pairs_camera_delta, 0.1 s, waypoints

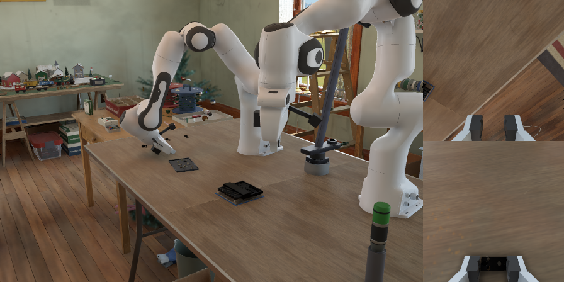R -190 42 1970, 73 52 45, 35 27 -90, 27. L 157 7 1029, 2 96 29, -28 28 -92, 22. Camera 635, -2 -96 -30

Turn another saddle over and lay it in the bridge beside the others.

R: position x=+1 y=-10 z=-25 rotation rx=-8.2 ry=-4.0 rz=-0.5 grip=-10 | L: position x=+0 y=+0 z=+0 rotation rx=+0.2 ry=+0.3 rz=+0.1
